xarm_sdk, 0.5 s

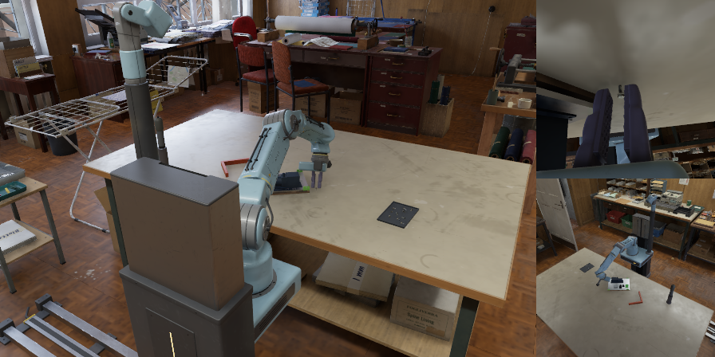R 651 75 780, -40 -14 -91, 28 -96 3, 13. Base. Camera -696 -570 1543, 75 49 -44, 54 -84 -2
arm.set_servo_cartesian([651.4, 75.2, 780.4, 178.1, 24.9, 15.4])
arm.set_gripper_position(151)
base.move(0.0, 0.0, 0.0)

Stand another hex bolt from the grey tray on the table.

arm.set_servo_cartesian([652.1, 73.0, 802.7, 178.1, 24.9, 15.4])
